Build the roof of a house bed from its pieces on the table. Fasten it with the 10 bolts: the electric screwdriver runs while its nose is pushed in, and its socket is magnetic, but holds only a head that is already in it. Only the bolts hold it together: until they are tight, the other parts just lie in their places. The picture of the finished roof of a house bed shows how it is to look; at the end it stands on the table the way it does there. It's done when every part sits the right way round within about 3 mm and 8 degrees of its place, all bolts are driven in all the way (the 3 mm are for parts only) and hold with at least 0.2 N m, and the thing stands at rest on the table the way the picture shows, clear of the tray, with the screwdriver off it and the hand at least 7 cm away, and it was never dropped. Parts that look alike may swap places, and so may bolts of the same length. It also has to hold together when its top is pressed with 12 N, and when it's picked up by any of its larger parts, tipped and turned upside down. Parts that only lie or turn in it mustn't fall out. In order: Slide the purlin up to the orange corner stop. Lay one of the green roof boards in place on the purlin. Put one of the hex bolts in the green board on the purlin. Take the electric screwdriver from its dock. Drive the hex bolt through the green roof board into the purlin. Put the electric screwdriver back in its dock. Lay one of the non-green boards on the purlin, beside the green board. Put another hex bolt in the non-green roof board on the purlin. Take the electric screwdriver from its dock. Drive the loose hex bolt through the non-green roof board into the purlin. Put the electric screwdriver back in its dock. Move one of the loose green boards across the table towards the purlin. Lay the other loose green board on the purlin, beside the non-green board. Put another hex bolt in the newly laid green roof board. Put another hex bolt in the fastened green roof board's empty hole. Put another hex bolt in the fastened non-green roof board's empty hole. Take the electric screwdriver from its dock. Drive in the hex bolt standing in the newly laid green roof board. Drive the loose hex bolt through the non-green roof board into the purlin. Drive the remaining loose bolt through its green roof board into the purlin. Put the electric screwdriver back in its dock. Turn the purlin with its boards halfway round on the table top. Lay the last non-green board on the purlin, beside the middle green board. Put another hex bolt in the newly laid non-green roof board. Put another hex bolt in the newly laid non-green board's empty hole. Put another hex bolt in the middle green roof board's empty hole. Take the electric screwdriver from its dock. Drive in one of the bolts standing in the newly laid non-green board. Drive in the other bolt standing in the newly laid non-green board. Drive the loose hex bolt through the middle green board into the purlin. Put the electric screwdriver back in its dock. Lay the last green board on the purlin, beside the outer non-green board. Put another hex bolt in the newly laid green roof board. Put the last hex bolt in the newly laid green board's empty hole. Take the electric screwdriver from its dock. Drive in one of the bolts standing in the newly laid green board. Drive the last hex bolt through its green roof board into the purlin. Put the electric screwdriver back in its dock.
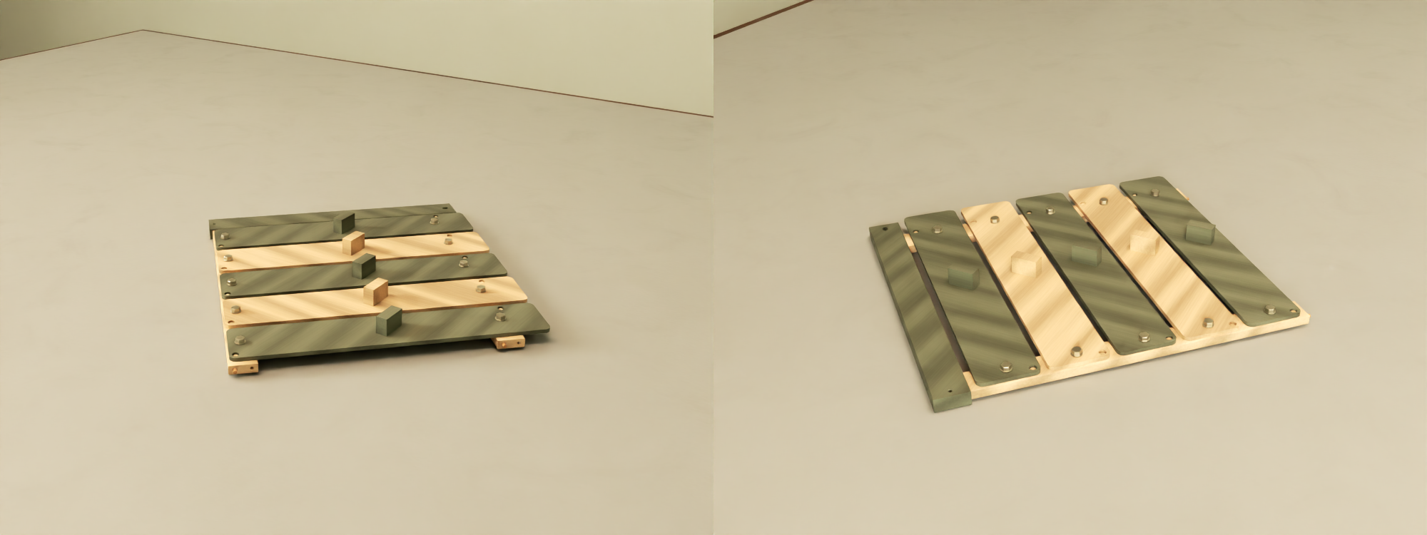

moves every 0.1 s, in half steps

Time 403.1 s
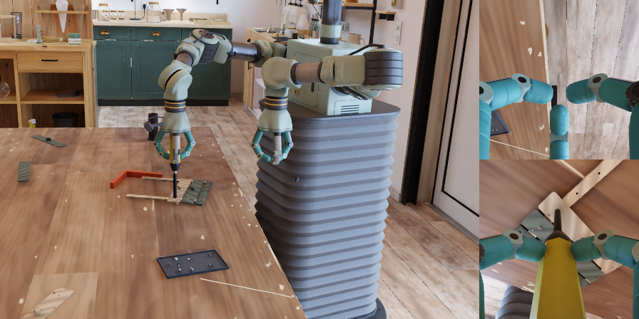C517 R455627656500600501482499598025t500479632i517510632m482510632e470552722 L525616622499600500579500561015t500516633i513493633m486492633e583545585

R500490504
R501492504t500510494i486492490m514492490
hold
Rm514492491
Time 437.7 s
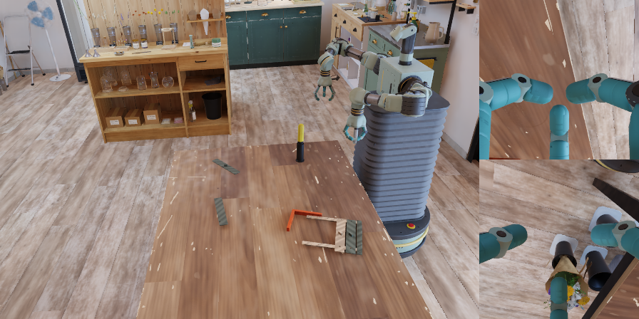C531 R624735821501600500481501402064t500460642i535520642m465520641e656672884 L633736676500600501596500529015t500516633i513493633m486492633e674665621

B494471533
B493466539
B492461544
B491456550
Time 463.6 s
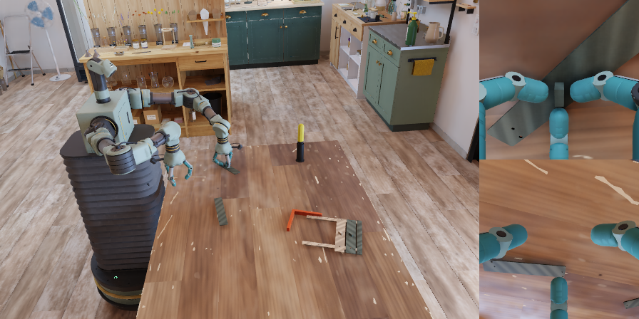C531 R420736609499600500523500597064t500460642i535520642m465520641e386672548 L467778702501600501542501409023t500520632i517490632m483490633e423696752

L494502501
L494502501
hold
L498500501
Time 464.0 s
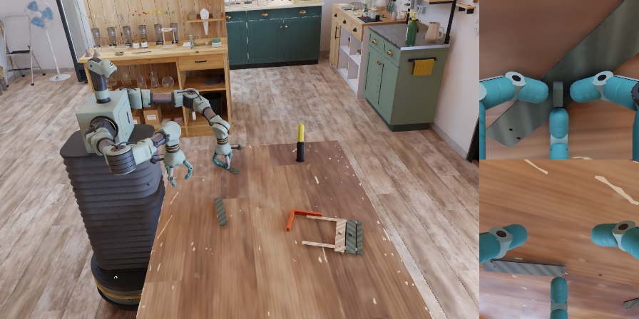C531 R420736609499600500523500597064t500460642i535520642m465520641e386672548 L467779702501600501542501409023t500520632i517490632m483490633e423697753

hold
Lt500495500i496502500m504503500
hold
Lt500495500i496503500m504503500
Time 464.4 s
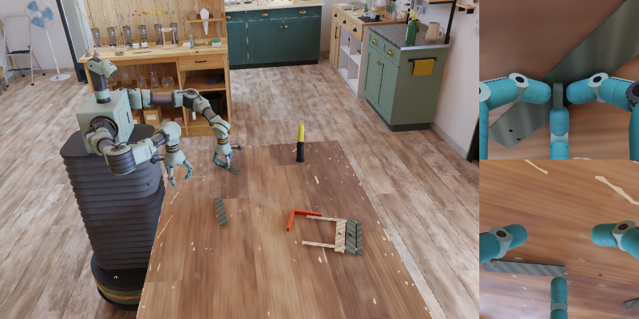C531 R420736609499600500523500597064t500460642i535520642m465520641e386672548 L467779702501600501542501409015t500515632i514492632m486492633e423697752

Lt500496500i496503500m505502500
Lt500496500i496503500m505502500
Lt500496500i496502500m505502500
Lt500501500i500500499m504503500
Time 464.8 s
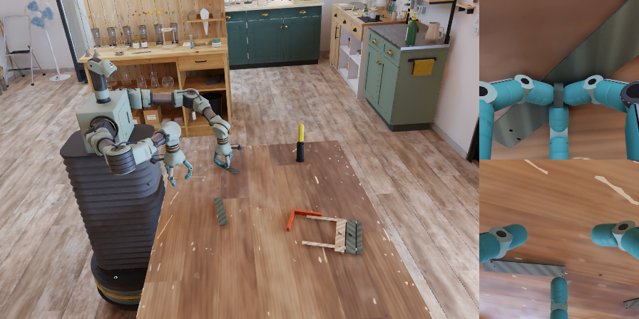C531 R420736609499600500523500597064t500460642i535520642m465520641e386672548 L467779702501600501542501409008t500512633i511493633m491494633e423697752

Lt500499499i498501498m501501498
Li497502498m501501498
Lt500498499
Li498502499
hold
hold
hold
hold
Li499503499
hold
hold
Lm500500501
hold
hold
Lm501501499
hold
hold
Lm501500499
hold
hold
hold
hold
hold
hold
hold
hold
hold
hold
hold
Lm500500501
hold
hold
Lm501501499
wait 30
L497496502
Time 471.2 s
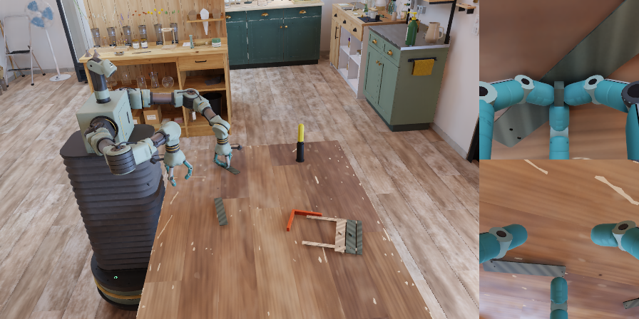C531 R420736609499600500523500597064t500460642i535520642m465520641e386672548 L467779702501600501542501409007t500512633i511494633m492495632e423697752

L497492502
L497484502
L498474501
L498464501
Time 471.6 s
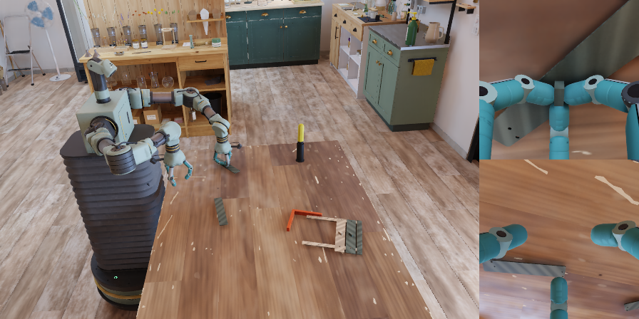C531 R420736609499600500523500597064t500460642i535520642m465520641e386672548 L467776702501600501542501409007t500512633i511494633m492495632e423695753

L496454505500498500500
L492444509500494500500
L482442524498486501500
L473444541498478501500
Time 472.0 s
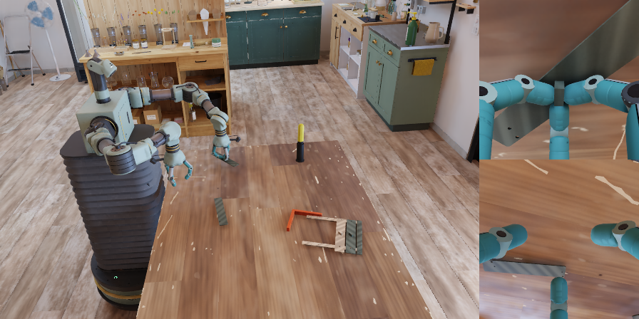C531 R420736608499600500523500597064t500460642i535520642m465520641e386672548 L465766704501600501548500412007t500512633i511494633m492495632e423689756

L460448562500466500500
L453448575500458500500
L445450585500454500500
L443448586498454501500
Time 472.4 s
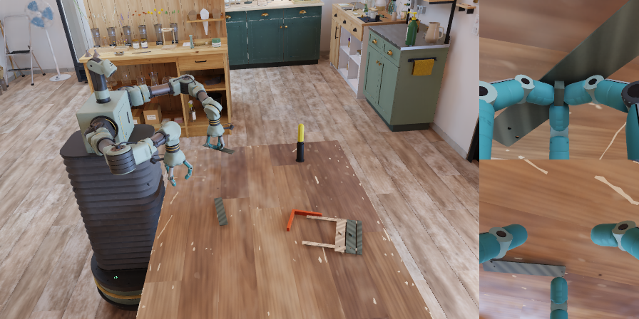C531 R420736609499600500523500597064t500460642i535520642m465520641e385672548 L456757718501600501569500428007t500512633i511494633m492495632e417683772

L439448586498452501500
L437446587500452500500
L436448585501452502500
L439448583501452502500
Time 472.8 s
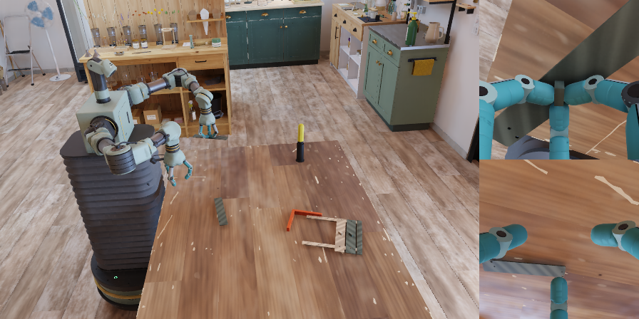C531 R420736609499600500523500597064t500460642i535520642m465520641e385672547 L445747734501600501588499453007t500512633i511494633m492495632e406678790

L442448579499452503500
L443450578499452503500
L447454569501456502500
L454462561501464502500
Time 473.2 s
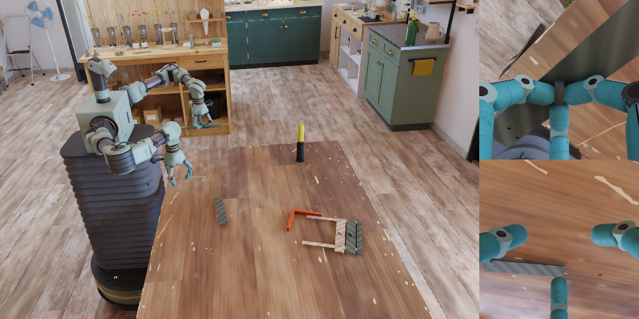C531 R420736609499600500523500597064t500460642i535520642m465520641e385672548 L435738748501600501598500481007t500512633i511494633m492495632e393675803

L468472544500474500500
L480482530500482500500
L490490515
hold
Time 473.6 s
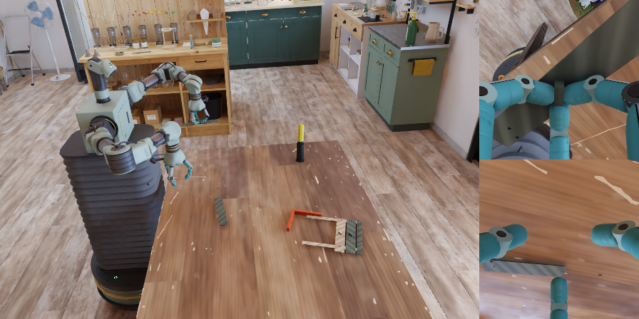C531 R420736609499600500523500597064t500460642i535520642m465520641e386672548 L431735753501600501600500492007t500512633i511494633m492495632e386674808

hold
L497498499
hold
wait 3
B500499497
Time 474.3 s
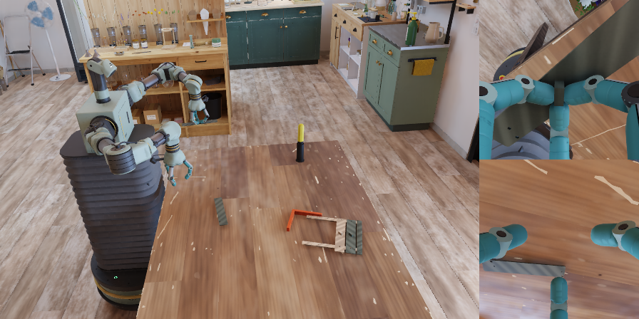C531 R420736609499600500523500597064t500460642i535520642m465520641e386672548 L431736753500600501600500492007t500512633i511494633m492495632e386674808

B499498488
B498496474
B498493459
B497490446
